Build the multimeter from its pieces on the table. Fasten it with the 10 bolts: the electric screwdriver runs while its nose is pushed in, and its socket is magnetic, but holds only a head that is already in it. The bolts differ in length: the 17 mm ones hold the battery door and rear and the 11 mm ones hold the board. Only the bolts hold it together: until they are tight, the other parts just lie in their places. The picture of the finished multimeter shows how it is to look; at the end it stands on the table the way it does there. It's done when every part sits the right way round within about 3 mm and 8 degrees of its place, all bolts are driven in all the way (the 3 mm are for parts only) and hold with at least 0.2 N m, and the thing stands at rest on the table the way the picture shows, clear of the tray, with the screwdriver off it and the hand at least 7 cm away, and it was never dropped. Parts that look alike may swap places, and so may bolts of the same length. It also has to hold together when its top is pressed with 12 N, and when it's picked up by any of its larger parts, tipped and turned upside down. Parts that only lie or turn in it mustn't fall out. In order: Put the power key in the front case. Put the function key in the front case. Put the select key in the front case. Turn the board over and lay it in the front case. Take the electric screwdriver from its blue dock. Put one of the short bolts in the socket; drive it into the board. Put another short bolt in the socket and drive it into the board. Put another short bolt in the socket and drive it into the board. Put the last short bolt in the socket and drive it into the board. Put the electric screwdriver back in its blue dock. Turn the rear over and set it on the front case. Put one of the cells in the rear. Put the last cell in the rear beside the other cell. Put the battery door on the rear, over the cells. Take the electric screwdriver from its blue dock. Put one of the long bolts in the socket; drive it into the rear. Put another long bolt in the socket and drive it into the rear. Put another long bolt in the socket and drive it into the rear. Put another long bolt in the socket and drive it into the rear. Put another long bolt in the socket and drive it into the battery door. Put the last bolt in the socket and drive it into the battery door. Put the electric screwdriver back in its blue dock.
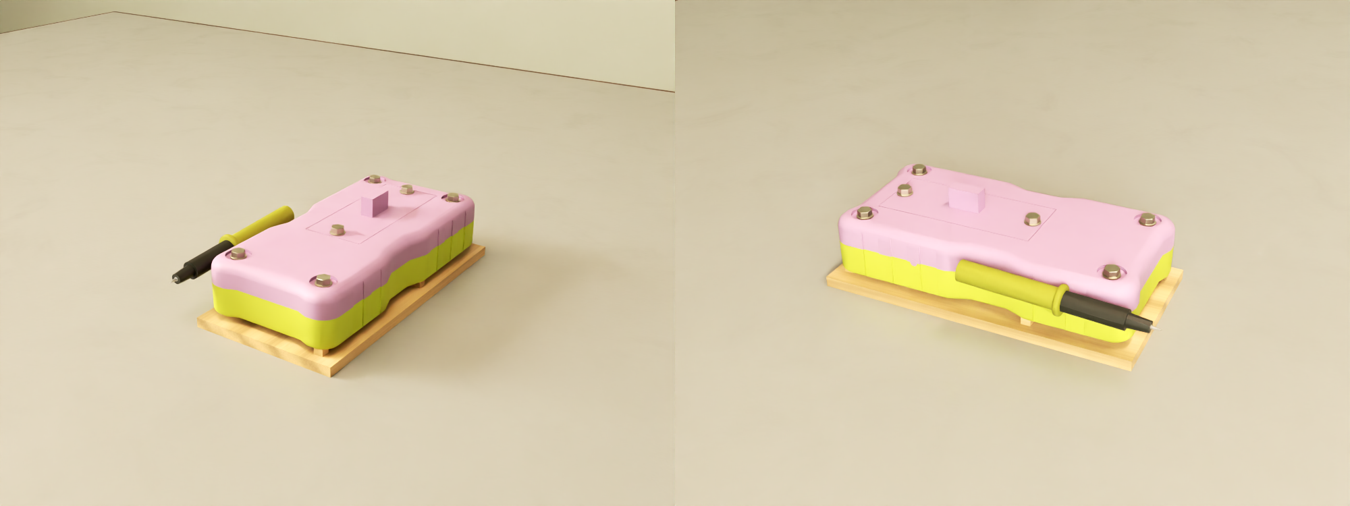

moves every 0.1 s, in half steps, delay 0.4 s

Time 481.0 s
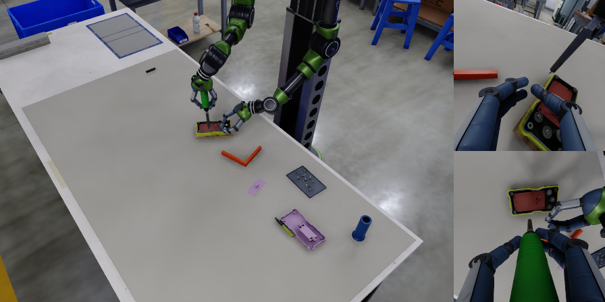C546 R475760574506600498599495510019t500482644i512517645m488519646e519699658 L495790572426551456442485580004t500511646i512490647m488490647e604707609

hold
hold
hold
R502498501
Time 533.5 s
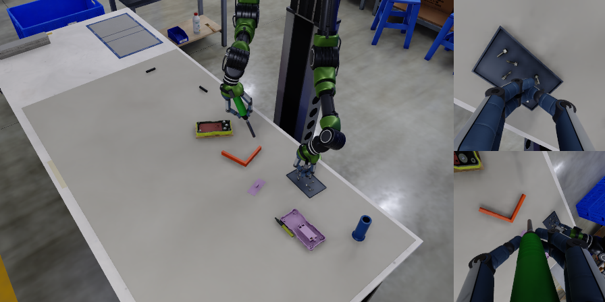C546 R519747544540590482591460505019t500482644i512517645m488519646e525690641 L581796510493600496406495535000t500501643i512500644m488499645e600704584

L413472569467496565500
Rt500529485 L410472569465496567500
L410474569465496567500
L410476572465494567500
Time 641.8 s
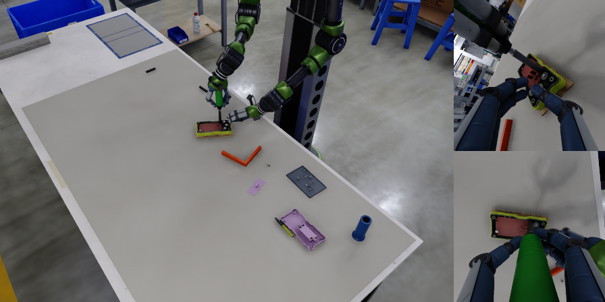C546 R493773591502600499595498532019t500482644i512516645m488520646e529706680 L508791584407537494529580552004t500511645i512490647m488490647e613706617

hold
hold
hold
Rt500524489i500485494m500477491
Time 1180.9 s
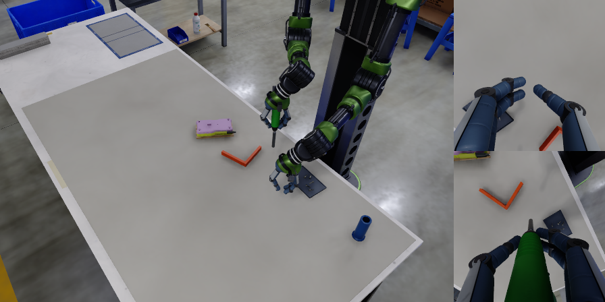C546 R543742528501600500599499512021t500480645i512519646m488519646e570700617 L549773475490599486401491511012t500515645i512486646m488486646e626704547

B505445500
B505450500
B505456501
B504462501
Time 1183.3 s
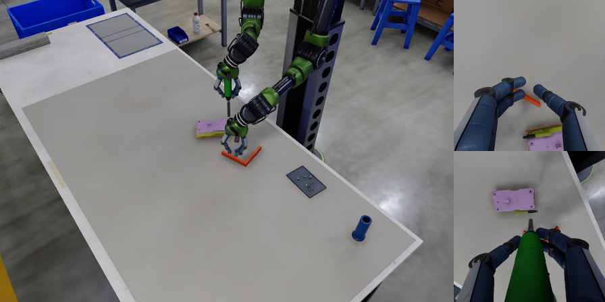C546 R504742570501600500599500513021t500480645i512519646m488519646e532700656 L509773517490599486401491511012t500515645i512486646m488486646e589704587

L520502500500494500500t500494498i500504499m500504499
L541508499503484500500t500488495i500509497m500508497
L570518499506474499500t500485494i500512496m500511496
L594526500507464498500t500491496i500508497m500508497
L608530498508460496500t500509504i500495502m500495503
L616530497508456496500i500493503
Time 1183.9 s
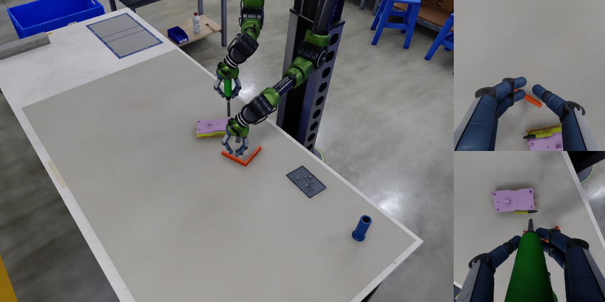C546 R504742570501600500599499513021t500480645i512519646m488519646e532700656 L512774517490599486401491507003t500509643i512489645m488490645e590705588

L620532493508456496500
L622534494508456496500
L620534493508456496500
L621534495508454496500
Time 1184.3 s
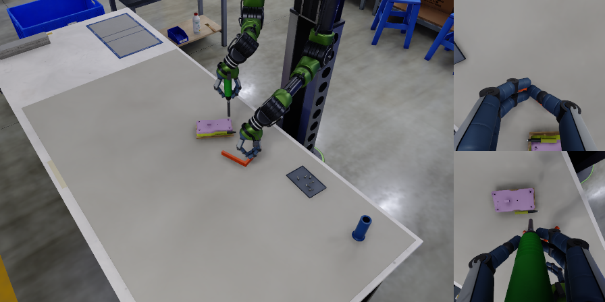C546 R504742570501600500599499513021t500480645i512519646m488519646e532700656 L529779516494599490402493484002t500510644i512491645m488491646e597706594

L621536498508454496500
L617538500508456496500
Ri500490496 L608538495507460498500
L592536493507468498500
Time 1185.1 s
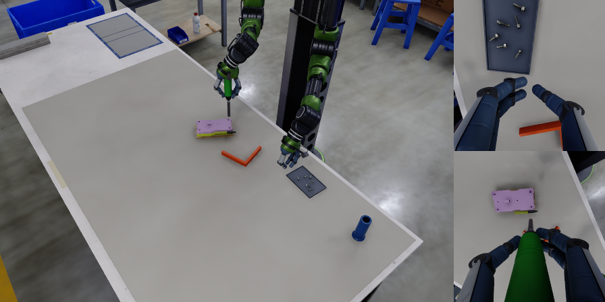C546 R504742570501600500599499513021t500480645i512519646m488519646e532700656 L570792513499600499422499437008t500513645i512488647m488489647e604707604

hold
hold
hold
hold
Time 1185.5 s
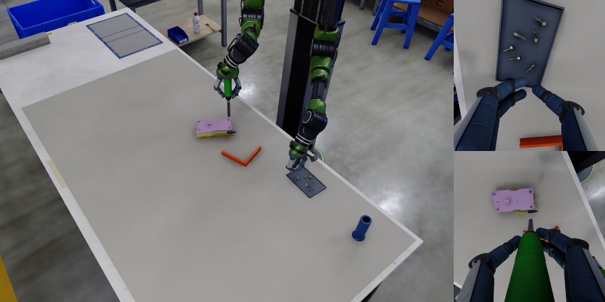C546 R504742570501600500599499513021t500480645i512519646m488519646e532700656 L574795513501600500426501433008t500513645i512488647m488489647e604707603

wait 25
L504502498
L508510493
L513520490
L517532485
L514532488
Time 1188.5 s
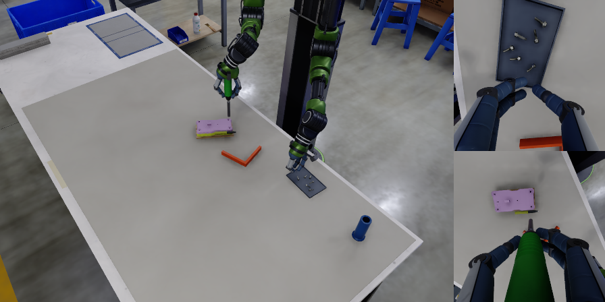C546 R504742570501600500599500513021t500480645i512519646m488519646e532700656 L575795512501600500426501433008t500513645i512488647m488489647e604707603

L508526493
L503514500
hold
hold
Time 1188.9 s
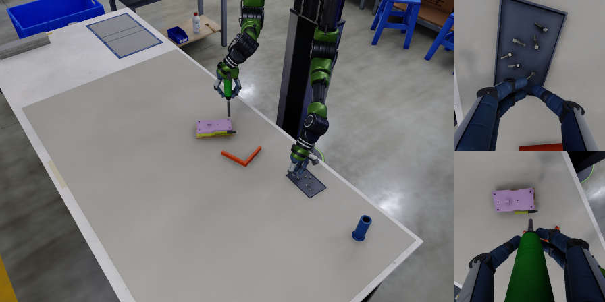C546 R504742570501600500599500513021t500480645i512519646m488519646e532700656 L577800510501600500426501433008t500513645i512488647m488489647e603707599

hold
hold
hold
hold
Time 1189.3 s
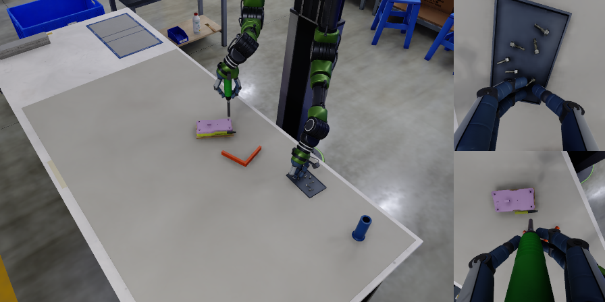C546 R504742570501600500599500513021t500480645i512519646m488519646e532700656 L577802510501600500426501433008t500513645i512488647m488489647e603707598

hold
L500500503
L502502501
hold
L500502500
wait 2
L500498503
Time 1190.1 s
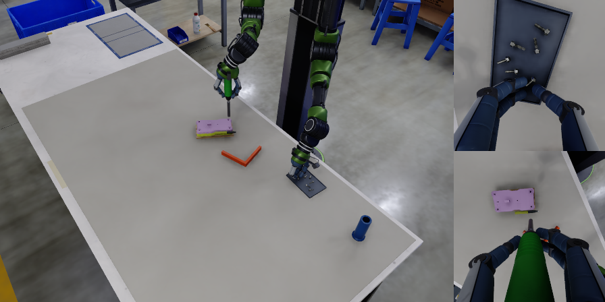C546 R504742570501600500599500513021t500480645i512519646m488519646e532700656 L577803510501600500426501433008t500513645i512488647m488489647e603707597

hold
Lm500499500
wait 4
Lt500496500i500505500m500505500
hold
Lt500496500i500505500m500505500
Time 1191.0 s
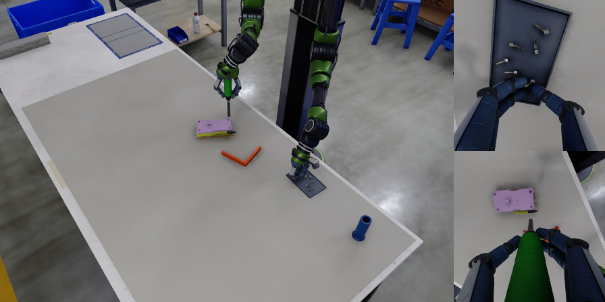C546 R504742570501600500599500513021t500480645i512519646m488519646e532700656 L577803510501600500426501433008t500513645i512488647m488488647e603707597

L500500503t500496500i500505500m500505500
Li500502500m500502500
Lt500494498i500505498m500505498
Lt500488494i500510495m500510495
Lt500486492i500512494m500512494
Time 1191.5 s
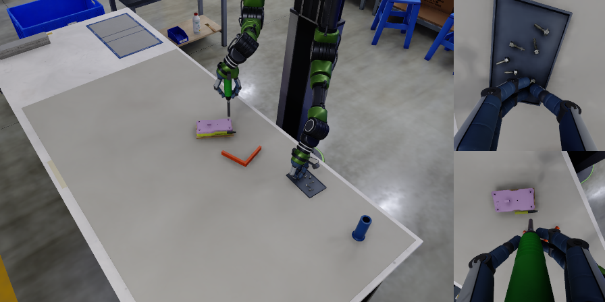C546 R504742570501600500599500513021t500480645i512519646m488519646e532700656 L577803510501600500426501433000t500508645i512493647m488493647e603707597

Lt500490495i500508497m500509496
Lt500492496
L502500501t500491496i500507497m500509496
Lt500490495
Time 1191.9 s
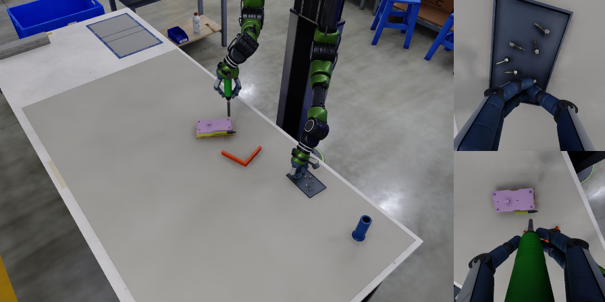C546 R504742570501600500599500513021t500480645i512519646m488519646e532700656 L577803510501600500426501433000t500502643i512499645m488497645e603707597

Li500508496m500510496
L500500503
hold
Lt500489494
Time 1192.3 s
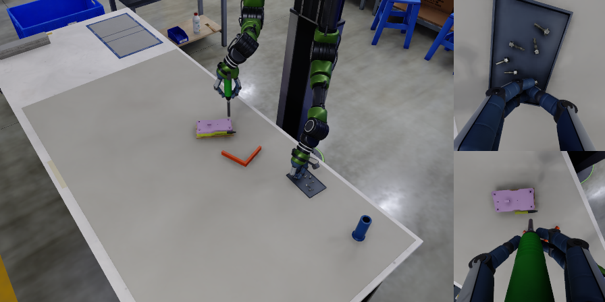C546 R504742570501600500599500513021t500480645i512519646m488519646e532700656 L577803510501600500426500433000t500502643i512500645m488497645e603707597

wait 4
L500498503
hold
hold
Lm500510495
hold
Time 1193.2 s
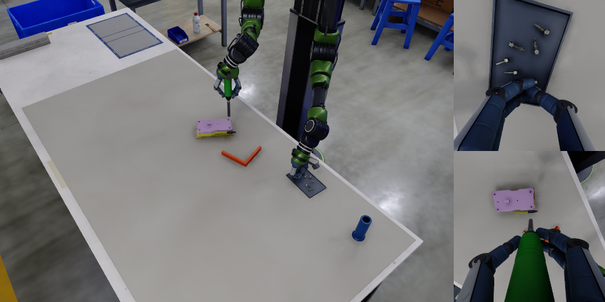C546 R504742570501600500599500513021t500480645i512519646m488519646e532700656 L577803510501600500426501433000t500502643i512500645m488498645e603707597

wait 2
Lt500484490i500512493m500514492
L500496503t500478485i500518490m500519489
L499492502t500477485i500518489m500520489
L499490502t500477485m500519489
L499490502t500477484i500519489
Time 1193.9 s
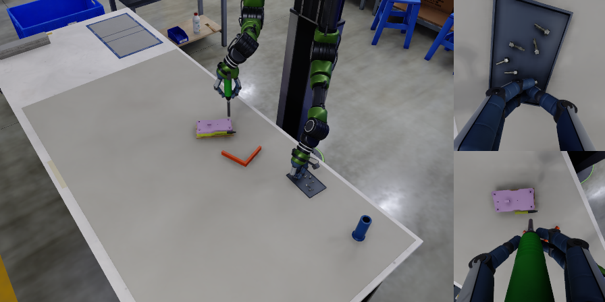C546 R504742570501600500599500513021t500480645i512519646m488519646e532700656 L577803510501600500426501433000t500502643i512500645m488498645e603707597

L500490503
L500490503
L500492503
hold
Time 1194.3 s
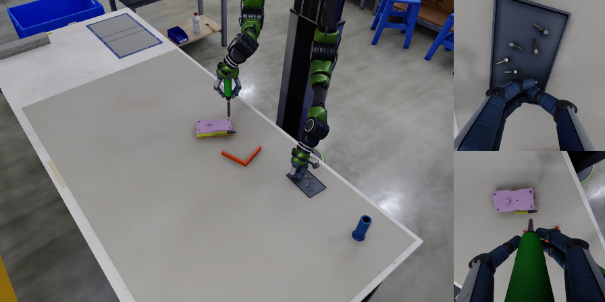C546 R504742570501600500599500513021t500480645i512519646m488519646e532700656 L577802510501600500426501433000t500502643i512500645m488500644e603707597

hold
hold
hold
hold
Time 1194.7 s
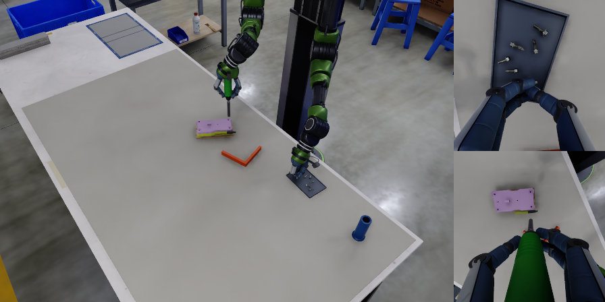C546 R504742570501600500599500513021t500480645i512519646m488519646e532700656 L577801510501600500426501433000t500502643i512500645m488500644e603707598

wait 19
Rt500514495
hold
hold
hold
Rt500519492i500486494m500484494 L500494503
Rt500529486i500478491m500477491 L502482501
Rt500530485i500478490m500476490 L500468503
L500446503
L498434503
L499436502
L499454502
L502474501
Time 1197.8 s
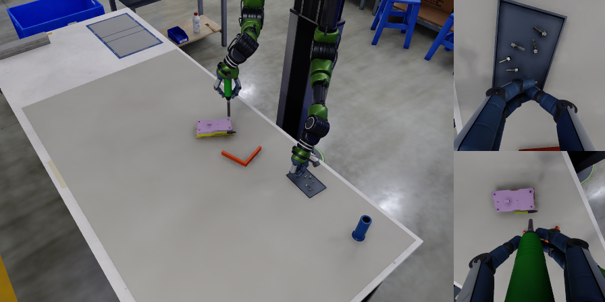C546 R504742570501600500599500513020t500481645i512518646m488518646e532700656 L577798510501600500426501433000t500502643i512500645m488500644e603707600

hold
L500496503
hold
hold
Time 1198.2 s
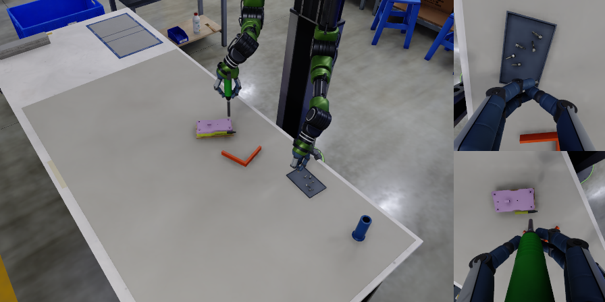C546 R504742570501600500599500513020t500481645i512518646m488518646e532700656 L577788510501600500426500433000t500502643i512500644m488500644e604707603

hold
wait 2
R504498498500500497500 L496498505498502503500
R510498490498502493500 L489494511489506507500
R522500472494504485500 L477492526479516514500
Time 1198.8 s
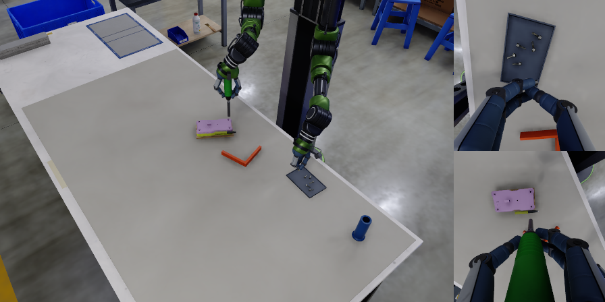C546 R504742570501600500599500513020t500481645i512518646m488518646e532700656 L577788510501600500426501433000t500502643i512500644m488500644e604707603

R538504451490508477500 L462490542466528521500
R553506432488510470500 L454490553453538527500
R562510421487510465500 L450490557447542532500
R563508417486510463500 L450490557443542534500
R559506419486510463500 L447492555443542537500
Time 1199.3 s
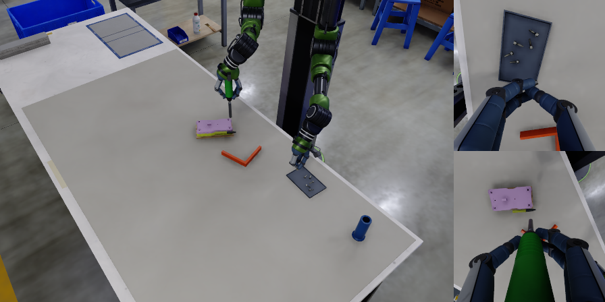C546 R506742566506600498599494511020t500481645i512518646m488518646e531699653 L574787512495600493423492437000t500502643i512500644m488500644e605707610

R550502430486510469500 L445492554442542536500i500518489
R539502450490508474500 L445490551442544536500
R525500471492504484500 L445490554442544536500
R511500489 L444490552442544536500
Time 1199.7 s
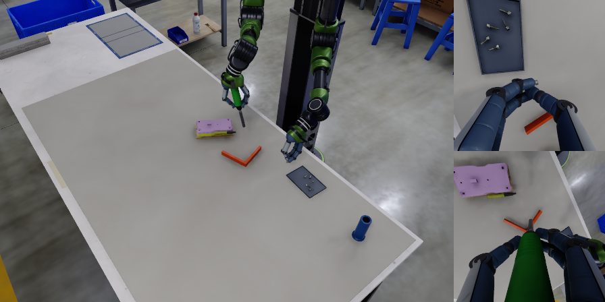C546 R517744552526596490597475506020t500481645i512518645m488518646e530694643 L565785521473591467414462465000t500502643i512500644m488500644e607705623

L445490554443544537500
Ri500479491 L448492553446542534500
L453492547454538530500
L462492536464530523500
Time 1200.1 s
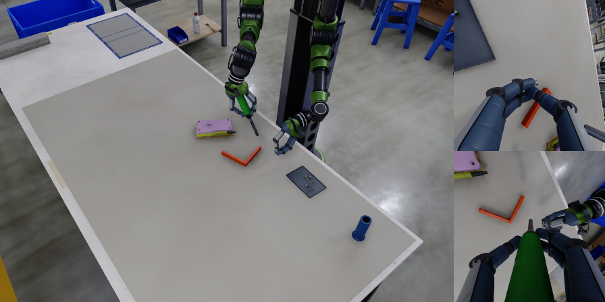C546 R524745543538591483592462504020t500481645i512518645m488518646e529691639 L554784529445568451421439505000t500502642i512500644m488500644e606705624

L476494521476520514500
R500496503 L487496513
L495498506
hold
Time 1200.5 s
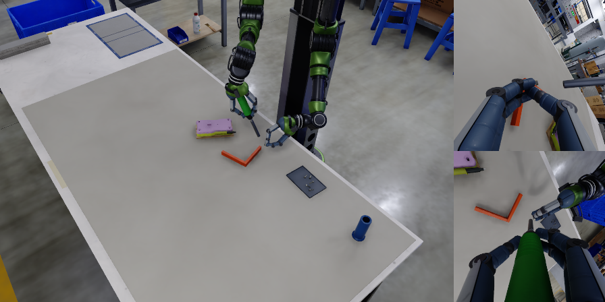C546 R524745543539591483592462505020t500481645i512518645m488518646e529691639 L545782538422539451440432542000t500502642i512500644m488500644e605707612

L500498503
hold
hold
hold
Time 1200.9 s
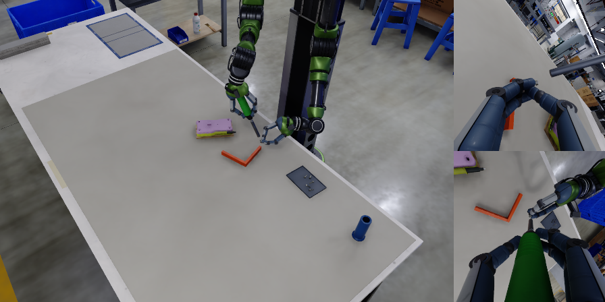C546 R524745543539591483592462505020t500481645i512518645m488518646e529691639 L542781540418531453446433551000t500502642i512500644m488500644e605707609

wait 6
Rm500476489 L500498503499500502500
hold
hold
hold
hold
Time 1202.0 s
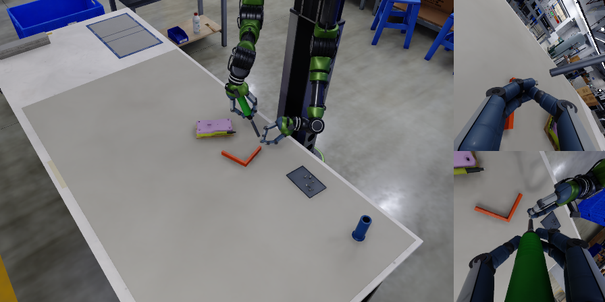C546 R524745543539591483592462505020t500481645i512518645m488518646e529691639 L542781540417531453446433551000t500502642i512500644m488500644e604707609

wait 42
R502500504
R503504505
R507510508
R509516507
R509516507i500479492
R509514507
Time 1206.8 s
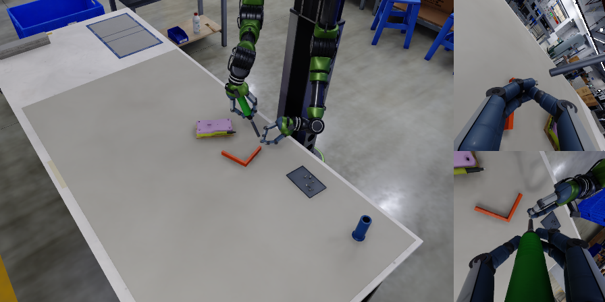C546 R524746543539591483592462505020t500481645i512518645m488518646e530691639 L542781540417531453446433551000t500502642i512500644m488500644e604707609

R505506507
hold
hold
hold
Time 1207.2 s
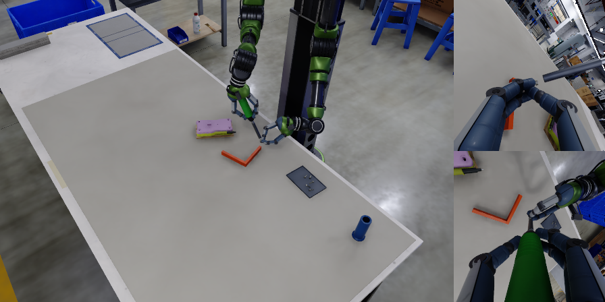C546 R525749544539591483592462505020t500481645i512518646m488518646e530692640 L542781540417531453446433551000t500502642i512500644m488500644e604707609

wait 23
R500498503
R499502504
R498506506
R498508503
R502506501
R503504500
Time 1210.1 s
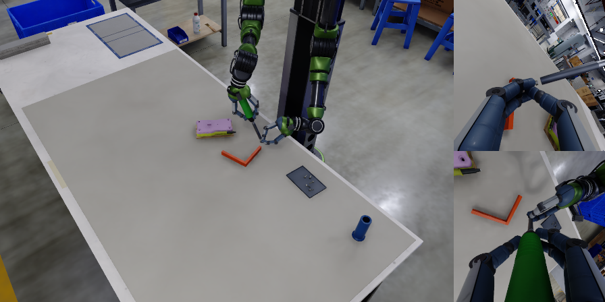C546 R526749544539591483592462505020t500481645i512518646m488518646e530692640 L542781540417531453446433551000t500502642i512500644m488500644e604707609

R502502501503506500500
R500502503511524496500
R502502504519544492500
R500502503524556489500i500479491
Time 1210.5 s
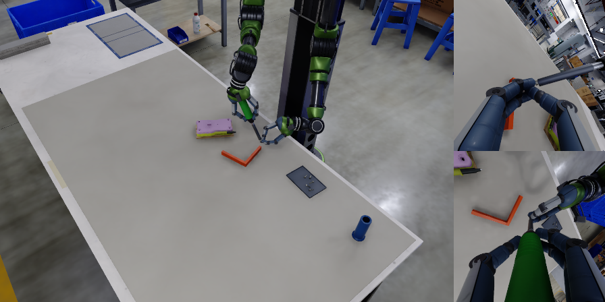C546 R525751544539591483592461505020t500481645i512518646m488518646e530692640 L542781540417531453446433551000t500501642i512500644m488500644e604707609

R500502503527560488500
R502500501527558488500
R503500502522548492500 Lt500478485
R505500504506512499500
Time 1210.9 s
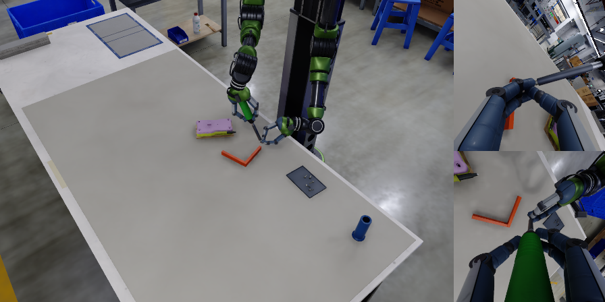C546 R526751544539590483589458482020t500481645i512518646m488518646e530689636 L542781540417531453446433551000t500501642i512500644m488500644e604707609

R503500505489474507500
R503500505477448510500
R502500507473438512500
R502502507472436513500
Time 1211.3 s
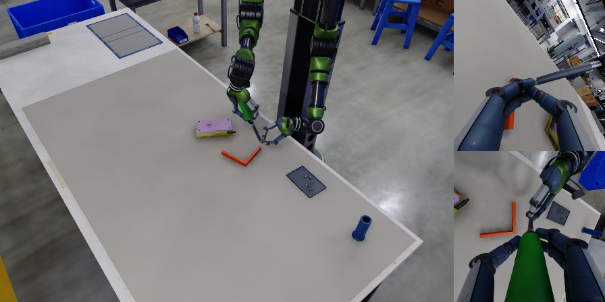C546 R525751543540590483578457454020t500481645i512518646m488518646e528684630 L542781540417531453446433551000t500501642i512500644m488500644e604707609

R502502504472436513500
R503502502472438513500
R503500502470438512500t500529484
R503500502470436512500
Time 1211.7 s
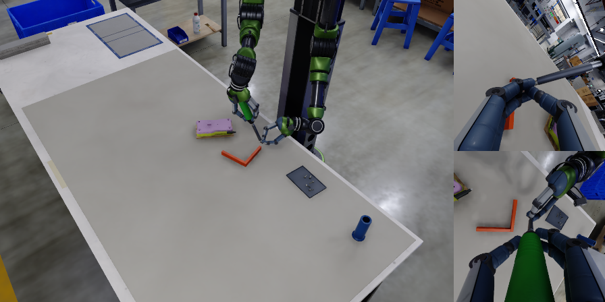C546 R526751544539590483589458483020t500481645i512518646m488518646e530689637 L542781540417531453446433551000t500501642i512500644m488500644e604707609

R503500502470438512500t500529485
R502500504473442512500 L500496503
R502500504480456510500
R501502506496492502500
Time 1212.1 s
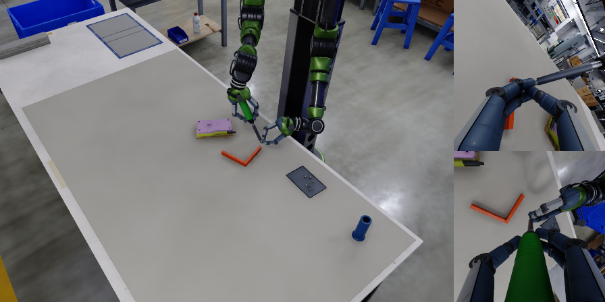C546 R526751543539590482591466524020t500481645i512518646m488518646e530694644 L542781540417531453446433551000t500501642i512500644m488500644e604707609

R501502506512528494500
R500502503523552490500
R502500501526560490500
R502500501529560489500
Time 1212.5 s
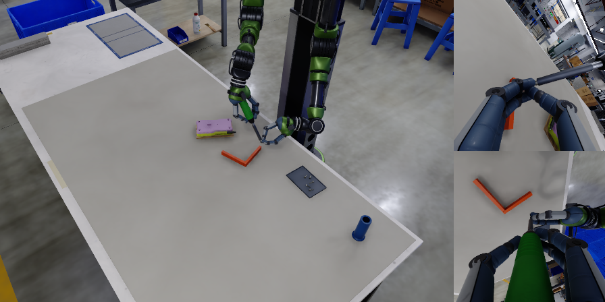C546 R526751543539590482580477555020t500481645i512518646m488518646e530697649 L542781540417531453446433551000t500501642i512500644m488500644e604707609

R502500504526556490500
R502502504518538494500
hold
hold
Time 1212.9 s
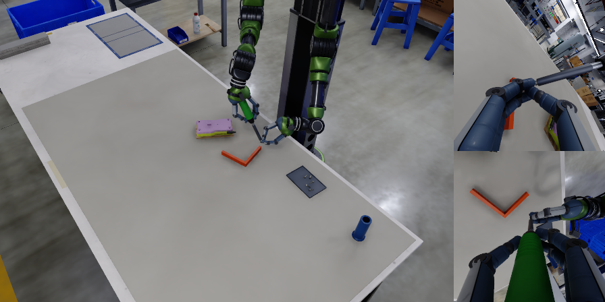C546 R526751544539590482590466527020t500481645i512518646m488518646e530694643 L542781540417531453446433551000t500501642i512500644m488500644e604707609

hold
hold
hold
hold
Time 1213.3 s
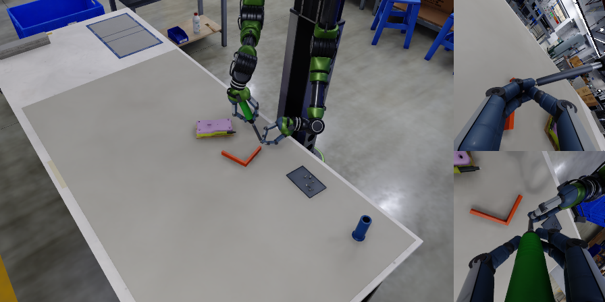C546 R526752544539590482592461505020t500481645i512518646m488518646e530692640 L542781540417531453446433551000t500501642i512500644m488500644e604707609

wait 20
R500498503
R500496503
R499494504
hold
hold
hold
R502500501
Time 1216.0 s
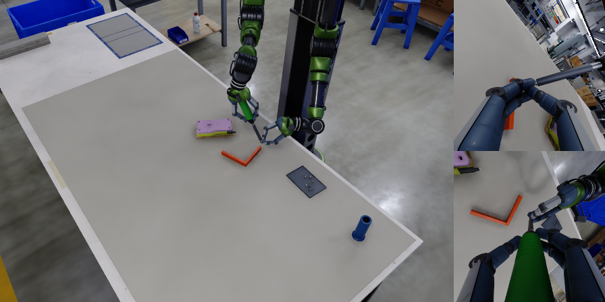C546 R526751544539590483592461504020t500481645i512518646m488518646e530692640 L542781540417531453446433551000t500501642i512500644m488500644e604707609

R502502501498494503500
R502500501488476506500
R502500504480456510500
R500500503473444512500
R500500503472440513500
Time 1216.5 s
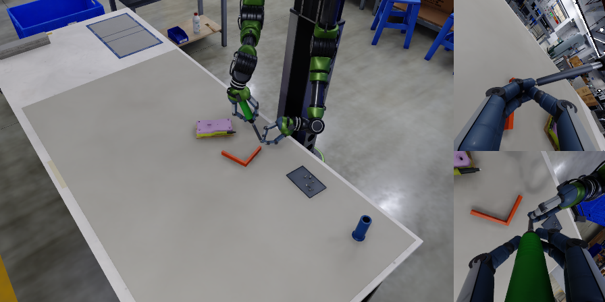C546 R526751544539590483592461505020t500481645i512518646m488518646e530692640 L542781540417531453446433551000t500501642i512500644m488500644e604707609

R503500500473442512500
R503500500480456510500
R503500500496492502500
R503500502511530496500
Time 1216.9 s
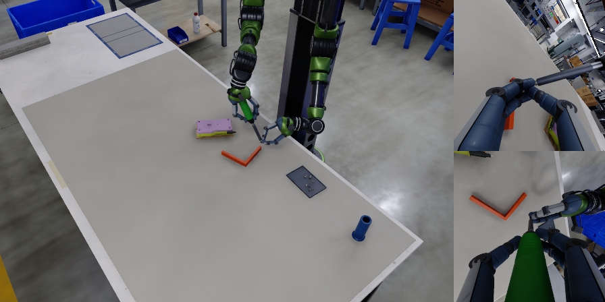C546 R526751544539590482588469536020t500481645i512518646m488518646e530695646 L542781540417531453446433551000t500501642i512500644m488500644e604707609

R503502505523554490500
R503502505527562488500
R500502503530564488500
R499500502529564489500
